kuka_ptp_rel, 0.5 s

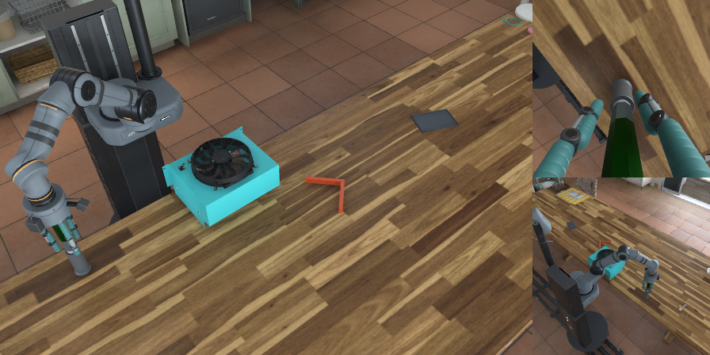R joints 0 58 38 80 -20 73 2, 443 -360 125, 0 0 -100, 98 17 0, 52. Torso joints 678. Base. Camera 1435 -365 1205, -57 39 -72, 60 80 -4

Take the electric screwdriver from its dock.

PTP_REL {A1 0.00, A2 -0.01, A3 0.14, A4 0.01, A5 0.12, A6 -0.17, A7 -0.02}
GRIP(10.2)
